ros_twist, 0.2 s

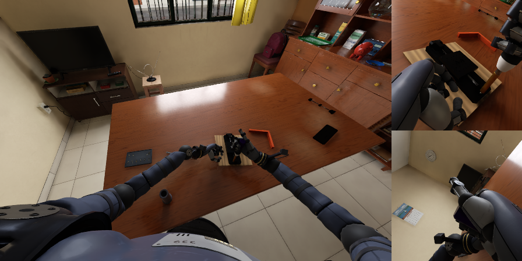R 474 -93 199, -34 91 25, 94 34 6, 0, tips 65 96 78, 21 41 83, 5 38 79, -11 36 74, -28 42 73. L 499 -75 37, -21 -79 -57, -97 26 0, 3, tips 17 -34 106, 18 -60 108, 6 -44 75, -10 -40 66, -21 -39 60. Base. Head 9 50. Camera 126 13 695, 63 10 -77, 16 -99 0

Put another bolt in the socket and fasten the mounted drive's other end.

right_twist: {linear: {x: -0.004, y: 0.005, z: -0.009}, angular: {x: 0.00, y: 0.00, z: 0.00}}
right_gripper: {position: 0.000}
right_thumb: {thumb_x: 0.000, thumb_y: 0.000, thumb_z: 0.000}
right_index: {index_x: 0.000, index_y: 0.000, index_z: 0.000}
right_middle: {middle_x: 0.000, middle_y: 0.000, middle_z: 0.000}
right_ring: {ring_x: 0.000, ring_y: 0.000, ring_z: 0.000}
right_little: {little_x: 0.000, little_y: 0.000, little_z: 0.000}
left_twist: {linear: {x: 0.000, y: 0.000, z: 0.000}, angular: {x: 0.00, y: 0.00, z: 0.00}}
left_gripper: {position: 0.002}
left_thumb: {thumb_x: 0.000, thumb_y: 0.000, thumb_z: 0.000}
left_index: {index_x: 0.000, index_y: 0.000, index_z: 0.000}
left_middle: {middle_x: 0.000, middle_y: 0.000, middle_z: 0.000}
left_ring: {ring_x: 0.000, ring_y: 0.000, ring_z: 0.000}
left_little: {little_x: 0.000, little_y: 0.000, little_z: 0.000}
cmd_vel: {linear: {x: 0.000, y: 0.000}, angular: {z: 0.00}}
head: {pan: 0.00, tilt: 0.00}
